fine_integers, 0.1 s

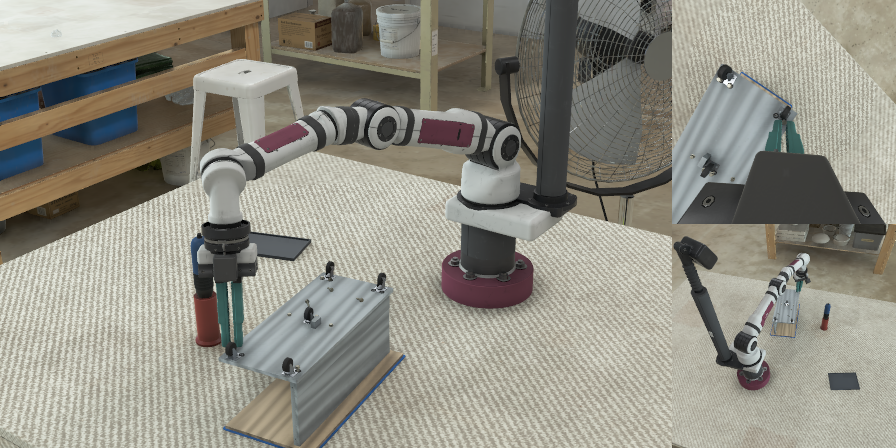R 587 -89 146, 14 11 -98, 61 -80 0, 6. Camera 1475 824 887, -71 -57 -41, -61 79 -3
58738,-8889,14568,-29127,-9839,-2614,619

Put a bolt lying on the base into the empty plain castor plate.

58738,-8886,14436,-29136,-9844,-2614,507
